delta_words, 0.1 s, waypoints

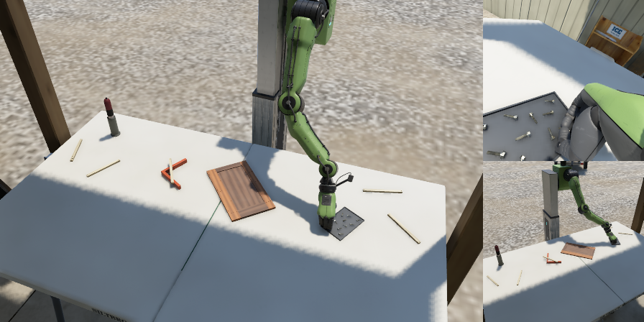R 330 1199 1020, 14 99 -6, -28 -1 -96, 0, tips 18 40 106, 19 52 107, 7 44 70, -10 41 62. Base. Camera 1197, -1 65 76, 100 1 0

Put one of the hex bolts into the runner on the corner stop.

R left 1 up 5 tipnear 1t500501499i500499499m500500499r500501499 B500500501
